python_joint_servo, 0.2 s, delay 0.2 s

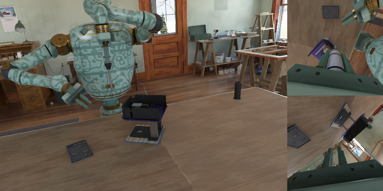R joints 48 67 -77 133 14 -32 -83, 427 -142 180, 63 62 -47, -40 78 48, 16. L joints 109 7 -79 83 147 -130 35, 455 -16 391, 0 -1 -100, -100 -1 0, 36. Torso joints 336. Base. Camera 1404 -89 537, -91 22 -34, 27 96 -9
right.servo_j([0.837, 1.174, -1.346, 2.323, 0.236, -0.553, -1.441])
right.gripper.move(0.016)
left.servo_j([1.905, 0.123, -1.385, 1.441, 2.574, -2.264, 0.611])
left.gripper.move(0.036)
torso.move(0.336)
base.move(0.000, 0.000, 0.000)

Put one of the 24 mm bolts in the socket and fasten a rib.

right.servo_j([1.141, 1.083, -1.499, 2.117, 0.967, -0.735, -1.440])
left.servo_j([1.817, 0.189, -1.334, 1.351, 2.517, -2.353, 0.500])
left.gripper.move(0.026)
torso.move(0.343)
